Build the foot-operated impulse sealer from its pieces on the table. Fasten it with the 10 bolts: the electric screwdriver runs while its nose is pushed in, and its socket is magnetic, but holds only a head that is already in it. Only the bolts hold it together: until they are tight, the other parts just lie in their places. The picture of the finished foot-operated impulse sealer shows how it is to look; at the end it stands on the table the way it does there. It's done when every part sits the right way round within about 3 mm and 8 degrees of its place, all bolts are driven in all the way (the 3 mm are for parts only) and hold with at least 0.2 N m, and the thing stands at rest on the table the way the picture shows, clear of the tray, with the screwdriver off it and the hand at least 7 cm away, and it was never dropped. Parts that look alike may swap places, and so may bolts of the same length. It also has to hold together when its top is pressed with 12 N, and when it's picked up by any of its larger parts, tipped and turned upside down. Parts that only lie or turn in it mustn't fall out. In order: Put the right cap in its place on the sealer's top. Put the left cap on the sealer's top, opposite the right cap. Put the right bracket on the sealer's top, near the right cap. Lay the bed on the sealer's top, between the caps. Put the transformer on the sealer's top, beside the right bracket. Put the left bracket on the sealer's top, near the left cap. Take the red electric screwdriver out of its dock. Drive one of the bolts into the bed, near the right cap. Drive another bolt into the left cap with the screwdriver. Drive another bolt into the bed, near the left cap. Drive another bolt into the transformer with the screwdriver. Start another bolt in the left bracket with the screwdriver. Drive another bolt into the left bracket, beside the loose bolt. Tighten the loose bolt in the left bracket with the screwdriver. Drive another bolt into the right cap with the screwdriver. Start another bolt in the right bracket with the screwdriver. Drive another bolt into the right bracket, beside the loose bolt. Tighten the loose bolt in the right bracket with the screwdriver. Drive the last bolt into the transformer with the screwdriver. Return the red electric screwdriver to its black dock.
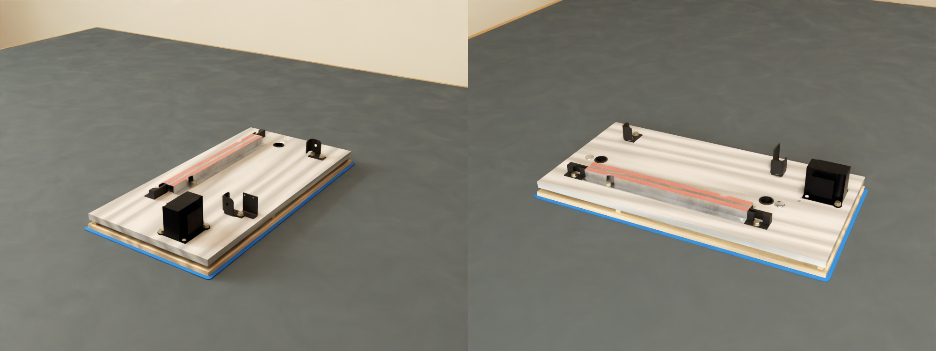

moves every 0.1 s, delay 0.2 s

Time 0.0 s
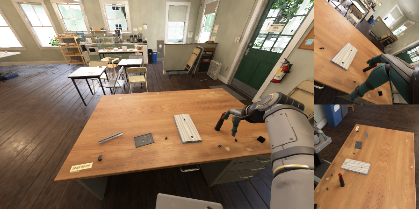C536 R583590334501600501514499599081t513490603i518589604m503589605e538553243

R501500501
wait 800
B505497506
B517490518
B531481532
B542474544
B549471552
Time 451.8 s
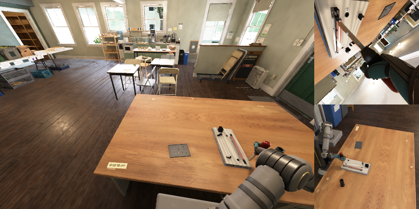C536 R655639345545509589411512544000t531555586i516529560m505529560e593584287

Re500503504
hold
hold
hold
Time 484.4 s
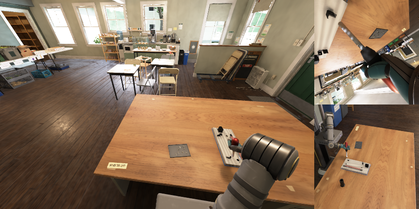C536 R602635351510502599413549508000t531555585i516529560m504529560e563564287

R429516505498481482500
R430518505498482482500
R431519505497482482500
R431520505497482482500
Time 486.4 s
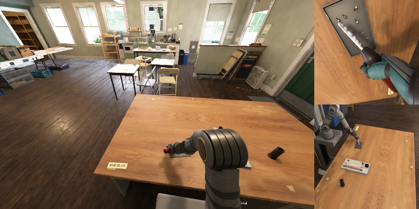C536 R517665357445530578491591459000t531555585i516529560m504529560e540560290

hold
hold
hold
hold
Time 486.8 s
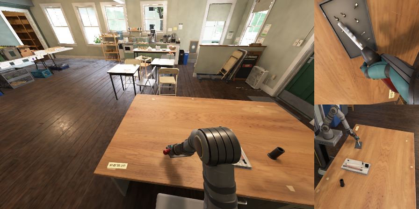C536 R517668357445530578491591459000t531555585i516529560m505529560e540561292

hold
hold
hold
Ri502507482
hold
hold
hold
hold
hold
hold
Ri501507482
hold
hold
hold
hold
hold
hold
hold
hold
hold
hold
Ri501507483
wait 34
R502501498500498499500
R505503493502494500500
R507506491503492501500
R507507492
R506507496
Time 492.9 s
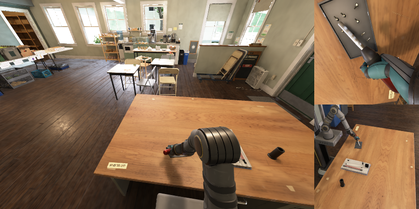C536 R518668356443529577493591460000t531555585i516529560m505529560e541561292

R504506499500498500500e498505506
R504503502i500507483
R505502503
R505500503
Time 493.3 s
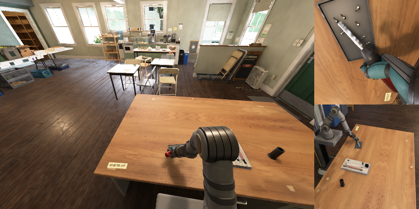C536 R519670355439527574493592461000t531555585i516529560m505529560e541562294

R505500503
R506499504i501507483
R508499505
R510499506m501510486
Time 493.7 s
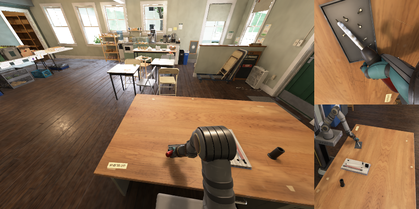C536 R520671356439527574494592461000t530555585i516530560m505529560e541563295

R511500507
R510500507
R509500506
R507499504
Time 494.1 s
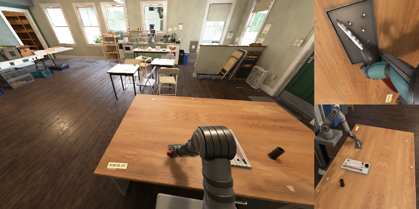C536 R523671358439527574494592461000t530555585i516530560m505529560e542564296

hold
Rm500510486
hold
Ri502507483
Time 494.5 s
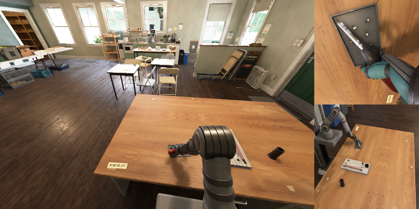C536 R525671359439528574494592461000t530555585i516530560m505529560e542564296

Rm499510486
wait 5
Ri501507483
hold
hold
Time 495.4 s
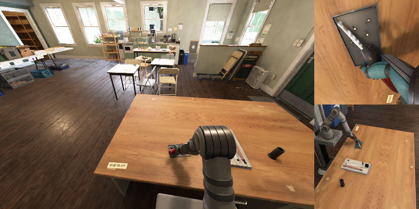C536 R525671359439528574494592461000t531555585i517529560m504529560e542564296

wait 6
Rm500510486
hold
R502500501
R503500503
R504500504
R504500503
R503500502
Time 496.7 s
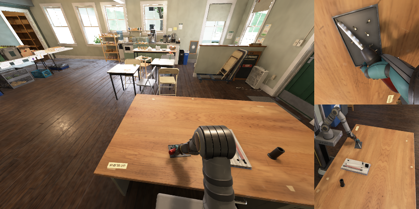C536 R525671360439527574494592461000t531555585i516529560m505529560e542564297

R503500501
R502500501
hold
hold
hold
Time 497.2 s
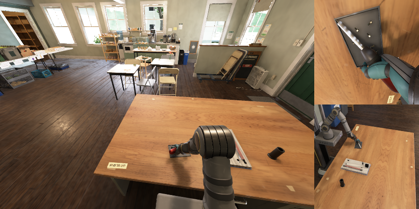C536 R526671360439528574494592461000t531555585i516529560m504529560e543565297

hold
hold
hold
Rm501510486
hold
hold
hold
hold
hold
Rm500510486
hold
hold
Rm499510486
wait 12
Rm500510486
hold
hold
hold
hold
hold
hold
hold
Rm501510487
hold
hold
hold
hold
Rm500510486
hold
hold
hold
Rm499510486
hold
hold
hold
hold
hold
hold
hold
R500496500m500510486
R499490498
R502481497500501502500
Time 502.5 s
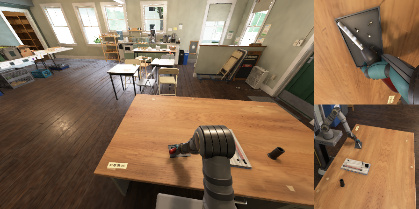C536 R526671360439528574494592461000t531555585i516529560m504529560e543564297

R509472496500503504500
R523466496500507507500
R540465496500511511500
R554466496500514515500
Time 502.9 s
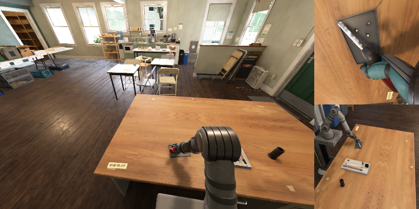C536 R528664359440526576490592461000t531555585i516529560m504529560e544561292

R562467497501516517500
R565469497501517518500
R566470497501518518500
R567471497501518518500
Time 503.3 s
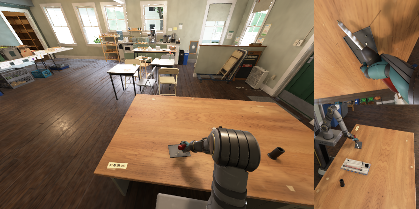C536 R545654359449516585470589465000t531555585i516529560m504529560e550558288

R568471498501518519500
R569472498501518519500
R569473498501518519500
R569474498501518518500e521508505
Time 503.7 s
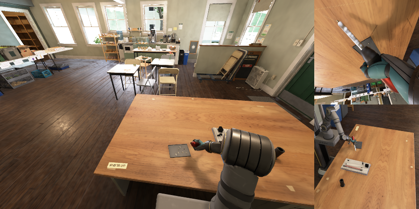C536 R565645358464507593448581473000t531555585i516529560m504529560e557558287

R568475498501518518500m501510486
R568476498501519519500
R569476497501519519500
R570479497501519519500m500510486
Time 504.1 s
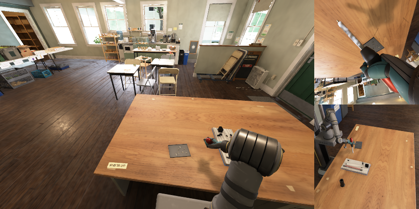C536 R585638358481501598430569486000t531555585i517529560m505529560e563561288

R571482497501519519500
R571487497501520520500
R571491498501520520500
R571495498501520520500
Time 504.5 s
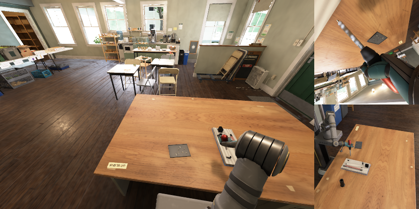C536 R600634358500499600416554501000t531555585i517529560m505529560e565567290

R571498498501520520500m499510486e531526504
R572500498501520520500
R572502499501521520500
R570503499500520519500
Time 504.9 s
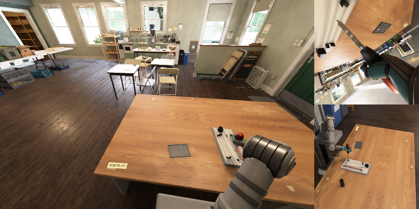C536 R622633358520500598408535519000t531555585i517529560m505529560e575574291

R566505499500519518500
R556510499500517516500i500507483
R543516499501513512500
R529521499500509508500
